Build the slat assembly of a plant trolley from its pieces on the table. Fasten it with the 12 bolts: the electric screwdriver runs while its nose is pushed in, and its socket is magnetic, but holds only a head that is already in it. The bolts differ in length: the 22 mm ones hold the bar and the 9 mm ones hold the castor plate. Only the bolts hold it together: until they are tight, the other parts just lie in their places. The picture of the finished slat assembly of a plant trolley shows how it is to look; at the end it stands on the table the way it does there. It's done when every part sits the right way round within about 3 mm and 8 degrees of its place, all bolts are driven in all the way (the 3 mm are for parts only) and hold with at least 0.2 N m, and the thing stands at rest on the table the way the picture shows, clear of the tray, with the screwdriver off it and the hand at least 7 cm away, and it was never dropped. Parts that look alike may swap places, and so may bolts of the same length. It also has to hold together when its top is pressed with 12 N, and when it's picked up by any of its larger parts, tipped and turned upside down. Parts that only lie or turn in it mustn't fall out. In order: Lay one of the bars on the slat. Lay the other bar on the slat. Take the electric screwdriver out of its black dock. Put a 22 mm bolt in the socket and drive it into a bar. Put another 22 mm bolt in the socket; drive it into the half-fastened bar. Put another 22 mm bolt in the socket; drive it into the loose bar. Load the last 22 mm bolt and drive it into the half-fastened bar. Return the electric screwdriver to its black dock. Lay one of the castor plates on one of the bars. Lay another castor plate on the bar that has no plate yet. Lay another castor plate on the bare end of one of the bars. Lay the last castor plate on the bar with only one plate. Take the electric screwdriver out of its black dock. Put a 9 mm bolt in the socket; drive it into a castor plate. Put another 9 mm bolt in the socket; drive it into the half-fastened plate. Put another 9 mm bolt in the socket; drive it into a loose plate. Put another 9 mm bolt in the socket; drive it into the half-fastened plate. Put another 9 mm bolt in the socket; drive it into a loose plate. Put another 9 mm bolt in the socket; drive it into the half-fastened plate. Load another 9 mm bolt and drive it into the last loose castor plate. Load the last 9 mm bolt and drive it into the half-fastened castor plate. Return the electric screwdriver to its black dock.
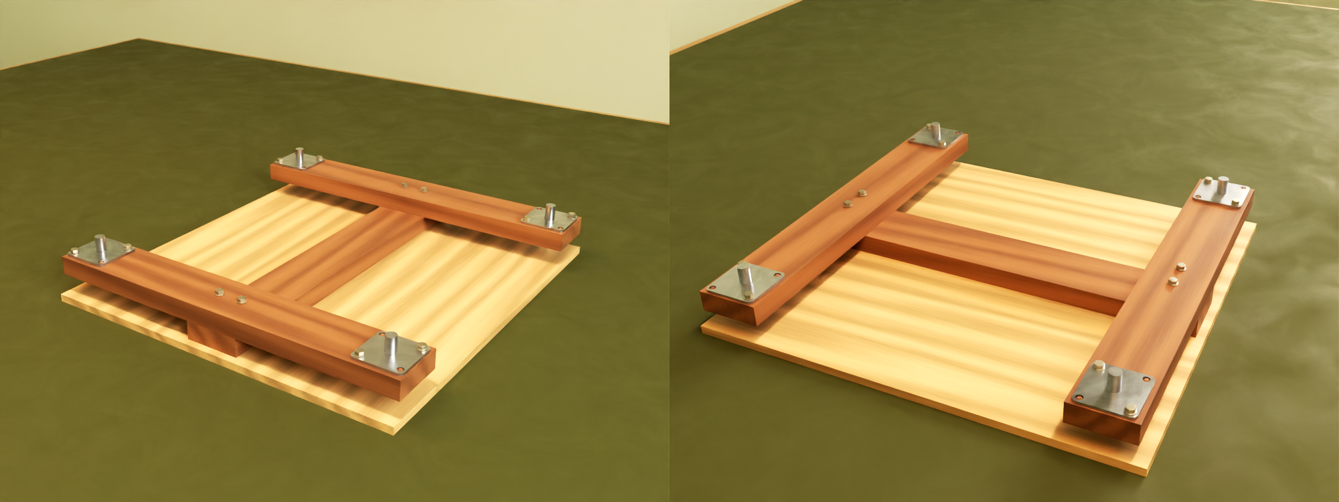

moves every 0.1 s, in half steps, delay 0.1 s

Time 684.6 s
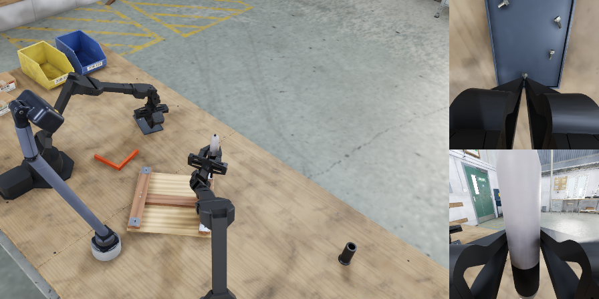C543 R519786554530499595595506470032 L447829623501600499586499551002

R496518499 L553396457504440487500
R496518499 L559404443503424486500
L562412435502412484500
R496518499 L559416432500406483500
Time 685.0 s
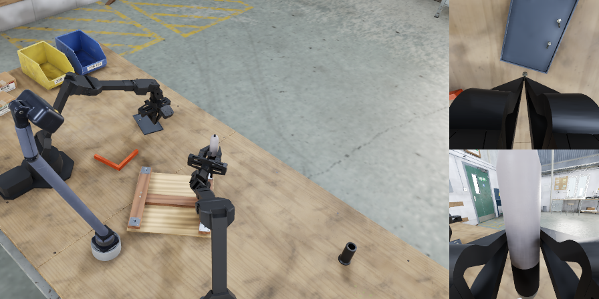C543 R519787554529500596595505471032 L452820618503600500566498575002

L559418429500404483500
R496518499 L558418425497404483500
L557420420497404483500
L554422418496406482500
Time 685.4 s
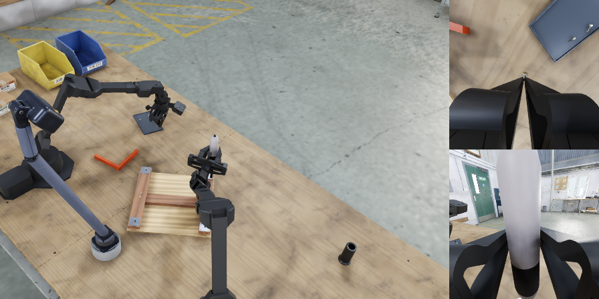C543 R519787554529500596595505471032 L461813605506600501508499600002

L548430415495406483500
L543446412493406487500
R499516499 L538462410492404491500
L537476412490404493500
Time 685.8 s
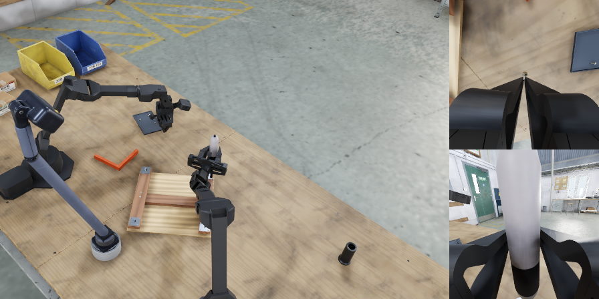C543 R519787554529500596595505471032 L467809591508600501453503588002

L533488413490404496500
L527502413490404498500
R499516499 L521512413490404501500
L519516410491404503500
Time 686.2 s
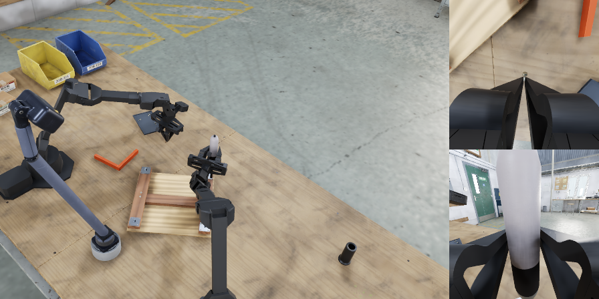C543 R519787554529500596596505471032 L471810577507600500412506548002

L516518407493404504500
R499516499 L515520403493404504500
L513524404496408504500
R499518499 L510526412496414504500
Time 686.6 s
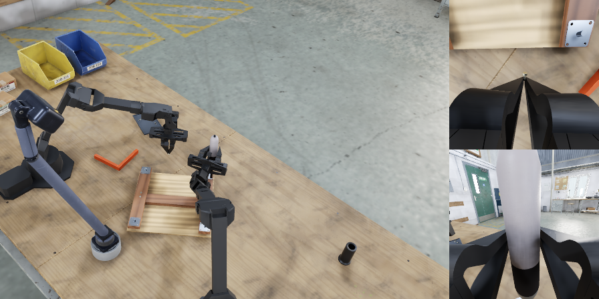C543 R519788554529500596596505471032 L473815563504600499400504492002

L507534427497428503500
L505542445499444501500
L502550465499460501500
L503554480
